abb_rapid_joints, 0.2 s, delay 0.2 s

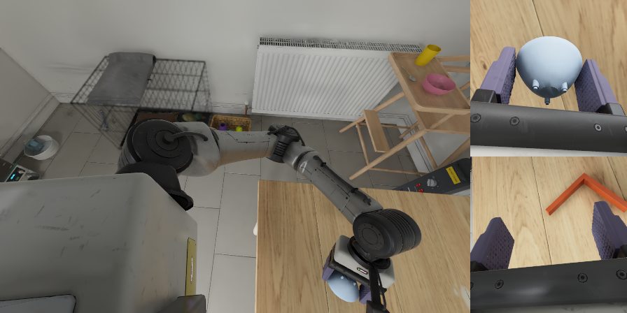R joints 1 104 -32 109 -7 52 68, 376 -420 170, 23 85 -47, 97 -26 -1, 88. L joints 53 25 -58 116 79 -88 -50, 410 3 132, -15 -49 -86, -80 58 -19, 66. Torso joints 495. Base. Camera 165 66 627, 4 49 -87, 100 -8 0
T_ROB_R: MoveAbsJ [1.2,104.3,-32.3,109.5,-7.0,52.2,68.3], vmax, fine, tool0;
T_ROB_R: g_MoveTo 88.2;
T_ROB_L: MoveAbsJ [53.3,25.4,-58.1,115.6,79.4,-88.4,-50.4], vmax, fine, tool0;
T_ROB_L: g_MoveTo 66.4;
Set_torso [494.5];
Set_base [0.0,0.0,0.0];

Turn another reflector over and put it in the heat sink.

T_ROB_R: MoveAbsJ [2.5,95.2,-32.5,113.1,8.3,49.7,77.2], vmax, fine, tool0;
T_ROB_L: MoveAbsJ [53.1,17.1,-55.2,108.9,81.9,-81.1,-57.4], vmax, fine, tool0;
T_ROB_L: g_MoveTo 60.7;
Set_base [0.0,-0.1,0.0];
